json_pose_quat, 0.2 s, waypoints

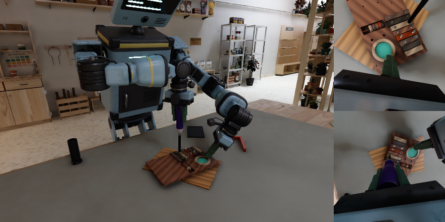R 424 3 190, -2 2 -100, 89 45 -1, 34. L 533 72 44, -34 -41 -84, -76 64 -1, 0. Base. Camera 1022 -445 472, -80 51 -31, 55 83 -3
{"right": {"position": [0.424, 0.003, 0.190], "rotation": [0.011, -0.526, -0.850, -0.003], "gripper": 0.034}, "left": {"position": [0.533, 0.072, 0.044], "rotation": [0.251, 0.404, -0.871, 0.120], "gripper": 0.000}, "base": [0.000, 0.000, 0.000]}

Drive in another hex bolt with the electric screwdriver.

{"right": {"position": [0.426, 0.003, 0.190], "rotation": [0.013, -0.527, -0.850, -0.003], "gripper": 0.020}, "left": {"position": [0.532, 0.074, 0.035], "rotation": [0.251, 0.407, -0.871, 0.114]}}
